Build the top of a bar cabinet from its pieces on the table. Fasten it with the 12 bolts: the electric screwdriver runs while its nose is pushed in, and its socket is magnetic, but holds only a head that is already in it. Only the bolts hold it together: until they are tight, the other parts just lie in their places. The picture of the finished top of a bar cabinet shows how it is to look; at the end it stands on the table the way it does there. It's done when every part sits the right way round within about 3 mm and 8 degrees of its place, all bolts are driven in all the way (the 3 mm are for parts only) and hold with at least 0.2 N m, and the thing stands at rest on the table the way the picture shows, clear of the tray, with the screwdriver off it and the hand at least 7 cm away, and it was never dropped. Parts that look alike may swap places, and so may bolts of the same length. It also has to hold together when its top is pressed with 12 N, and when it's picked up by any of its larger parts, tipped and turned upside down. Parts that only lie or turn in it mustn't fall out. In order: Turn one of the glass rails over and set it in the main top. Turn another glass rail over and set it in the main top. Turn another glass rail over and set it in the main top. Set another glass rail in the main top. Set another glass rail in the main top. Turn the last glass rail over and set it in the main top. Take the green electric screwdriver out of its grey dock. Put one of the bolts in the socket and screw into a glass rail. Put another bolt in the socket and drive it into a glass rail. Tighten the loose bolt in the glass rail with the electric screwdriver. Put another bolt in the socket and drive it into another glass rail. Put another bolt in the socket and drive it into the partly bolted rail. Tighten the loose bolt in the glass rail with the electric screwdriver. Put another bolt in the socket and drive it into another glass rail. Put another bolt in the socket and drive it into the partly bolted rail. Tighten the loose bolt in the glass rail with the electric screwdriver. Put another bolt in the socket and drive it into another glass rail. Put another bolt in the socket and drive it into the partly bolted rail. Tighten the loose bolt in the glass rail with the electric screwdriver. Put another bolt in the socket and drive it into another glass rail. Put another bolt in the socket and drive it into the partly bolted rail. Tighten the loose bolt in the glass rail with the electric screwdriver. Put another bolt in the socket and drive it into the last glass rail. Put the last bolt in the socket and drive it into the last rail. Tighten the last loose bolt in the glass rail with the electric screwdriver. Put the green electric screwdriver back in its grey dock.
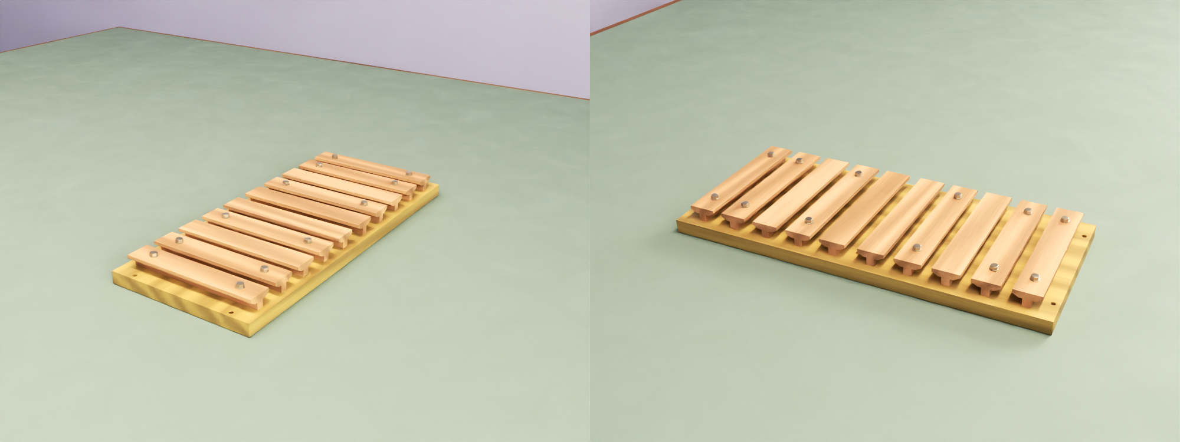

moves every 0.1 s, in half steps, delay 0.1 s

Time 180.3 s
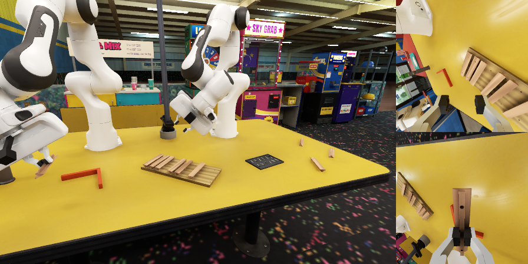C517 R398563376545588516418548470005e377444460 L482559453429570504570571495038e537438529

R598482555514502462500 L530474478502478549500
R598480555514502462500 L529476480498478547500
R597478557514502462500 L532474478496476547500
R595478559514500462500 L532472477495478549500
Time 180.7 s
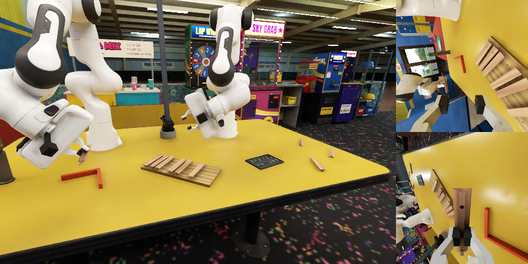C517 R419560388567571523433570477005e379442464 L489553448410542490542591503038e542439527

R595478559514500462500 L535472475493478548500
R596478555512502462500 L527476475492478546500
R597476551512502462500 L508480473492482539500
R595476550514502462500 L492488479494488527500
